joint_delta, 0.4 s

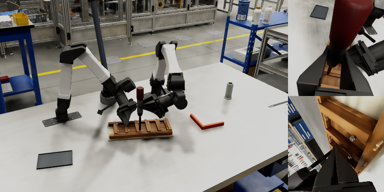R joints 65 9 133 3 136 -35, 326 -61 44, 82 6 -57, -57 12 -81, 0. L joints 21 29 91 51 22 99, 383 -11 171, -28 -89 -37, -95 30 -2, 29. Camera 1417 -640 873, -75 47 -48, 52 85 2

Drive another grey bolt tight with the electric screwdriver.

L500500500499500500490
